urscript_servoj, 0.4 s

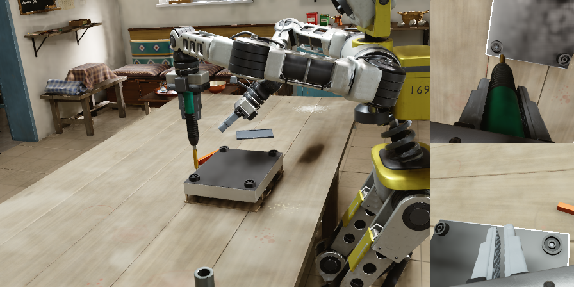R joints 102 45 -121 129 27 -59 -75, 475 -118 170, 74 20 -64, 15 -98 -13, 7. L joints 106 16 -98 67 -74 93 -55, 527 74 272, 0 0 -100, -96 28 0, 31. Torso joints 388. Base. Camera 217 1303 647, 19 -92 -34, -98 -17 -7
servoj([1.7813, 0.7825, -2.1098, 2.2498, 0.4669, -1.0341, -1.3140]) # right
rq_move(239) # right
servoj([1.8561, 0.2775, -1.7087, 1.1769, -1.2947, 1.6246, -0.9615]) # left
rq_move(183) # left
set_torso([0.388])
set_base([0.000, 0.000, 0.0000])

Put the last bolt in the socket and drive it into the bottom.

servoj([1.9395, 0.8819, -2.1517, 2.1077, 0.9900, -0.9330, -1.6050]) # right
rq_move(235) # right
servoj([1.8182, 0.2798, -1.7244, 1.1612, -1.3225, 1.5906, -0.9842]) # left
rq_move(255) # left
set_base([0.000, 0.000, -0.0001])
